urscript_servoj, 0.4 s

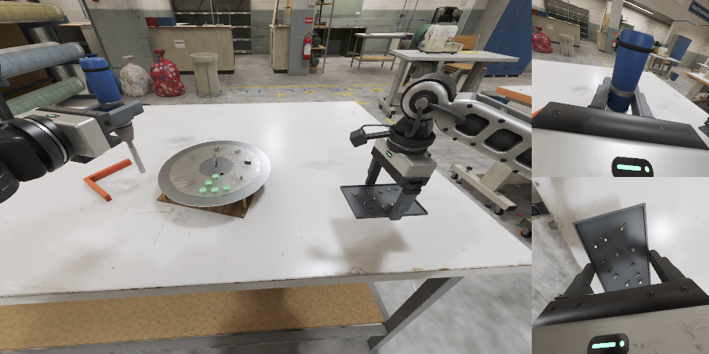R joints 72 56 -61 103 -97 106 -46, 438 -280 85, -1 0 -100, 100 0 -1, 96. L joints 115 77 -116 133 -4 -35 -81, 509 214 266, 94 -34 -1, -34 -94 1, 34. Torso joints 271. Base. Head -4 38. Camera 127 -6 397, 78 -6 -62, -7 -100 0
servoj([1.2596, 0.9742, -1.0669, 1.8058, -1.6863, 1.8499, -0.7950]) # right
rq_move(33) # right
servoj([2.0099, 1.3403, -2.0305, 2.3234, -0.0722, -0.6162, -1.4169]) # left
rq_move(176) # left
set_torso([0.271])
set_base([0.000, 0.000, 0.0000])
set_head([-0.0717, 0.6649])

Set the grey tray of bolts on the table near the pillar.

servoj([1.2724, 0.8491, -1.1798, 1.7969, -1.7260, 1.7737, -0.6739]) # right
rq_move(56) # right
servoj([2.0087, 1.3433, -2.0302, 2.3261, -0.0758, -0.6160, -1.4160]) # left
rq_move(255) # left
set_torso([0.273])
set_base([0.000, 0.000, -0.0001])
